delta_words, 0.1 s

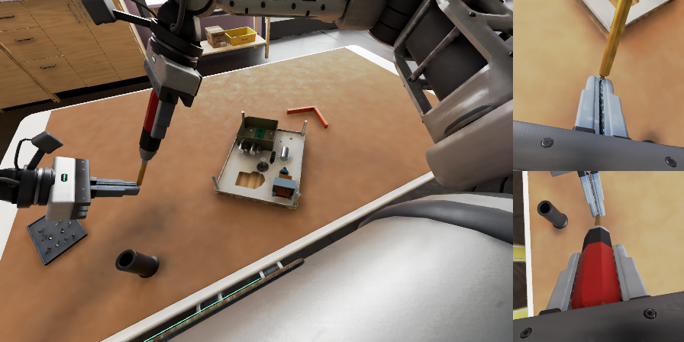R -182 214 257, -49 82 -30, -51 1 86, 31. L -278 346 202, 63 68 37, 50 0 -86, 2. Base. Head -25 54. Camera 1249, 0 81 59, 100 0 0

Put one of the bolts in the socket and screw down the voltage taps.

R right 1 up 1 tipaway 0 close 31 L right 1 up 2 close 1 B500500500 E501500
